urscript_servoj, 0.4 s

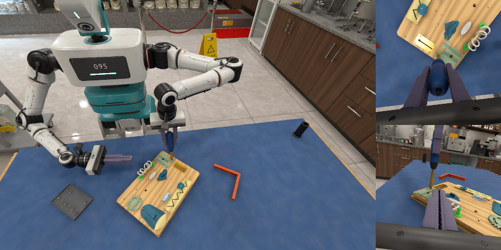R joints 16 36 -52 99 -51 39 -99, 359 50 88, 7 99 -8, 100 -7 0, 2. L joints 92 62 -90 129 -89 91 68, 349 241 170, 0 1 -100, 2 -100 -1, 33. Torso joints 355. Base. Camera 801 238 768, -67 12 -73, 15 99 2
servoj([0.2792, 0.6340, -0.9119, 1.7259, -0.8949, 0.6834, -1.7236]) # right
rq_move(252) # right
servoj([1.6030, 1.0903, -1.5720, 2.2535, -1.5497, 1.5846, 1.1826]) # left
rq_move(190) # left
set_torso([0.355])
set_base([0.000, 0.000, 0.0000])

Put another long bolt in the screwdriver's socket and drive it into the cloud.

servoj([0.2780, 0.6349, -0.9112, 1.7273, -0.8945, 0.6834, -1.7247]) # right
rq_move(255) # right
servoj([1.6421, 1.0914, -1.5883, 2.2579, -1.5253, 1.5872, 1.2498]) # left
rq_move(210) # left
set_base([0.000, 0.000, -0.0003])
